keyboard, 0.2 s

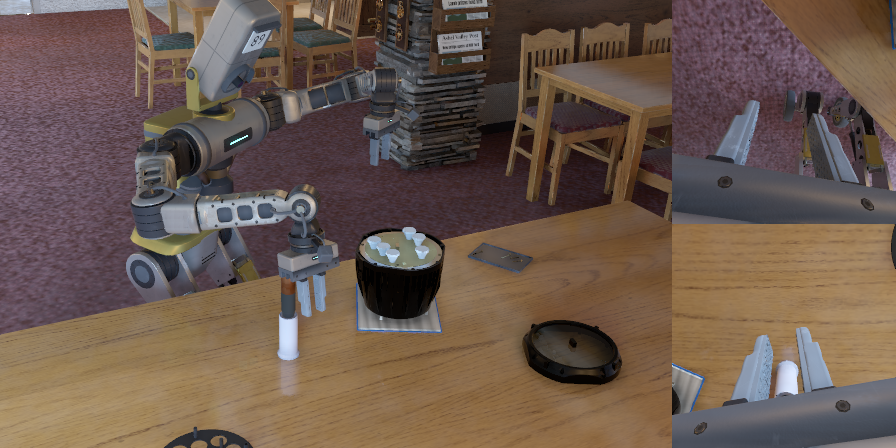R -26 801 1284, 10 98 -16, -78 -2 -62, 24. L 133 735 1923, 0 100 0, -56 0 -83, 46. Base. Camera 991, 1 44 90, 100 -2 0

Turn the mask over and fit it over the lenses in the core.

R> a25 f11 s38 k1 e3 l1
